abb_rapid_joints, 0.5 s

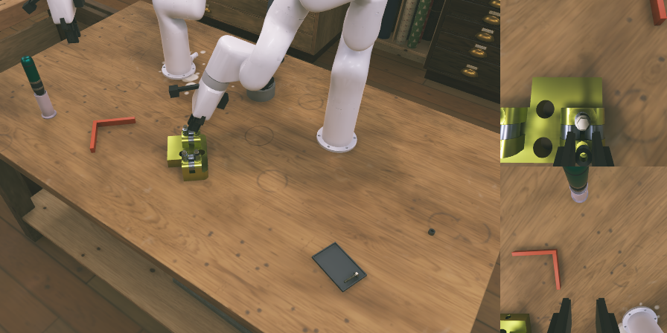R joints 20 -29 -25 131 -13 76 49, 399 -401 289, -1 0 -100, -75 -66 1, 23. L joints 71 -4 -24 155 -14 3 12, 343 -2 105, 28 -32 -90, -75 -66 0, 15. Camera 1063 694 947, -57 -39 -72, -57 82 1
T_ROB_R: MoveAbsJ [19.7,-28.9,-25.4,131.2,-12.6,75.7,48.7], vmax, fine, tool0;
T_ROB_R: g_MoveTo 23.3;
T_ROB_L: MoveAbsJ [70.9,-3.6,-24.0,155.5,-14.1,2.6,12.1], vmax, fine, tool0;
T_ROB_L: g_MoveTo 15.1;

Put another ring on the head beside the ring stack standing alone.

T_ROB_L: MoveAbsJ [72.3,-1.0,-24.7,155.6,-9.6,0.0,8.7], vmax, fine, tool0;
T_ROB_L: g_MoveTo 7.7;
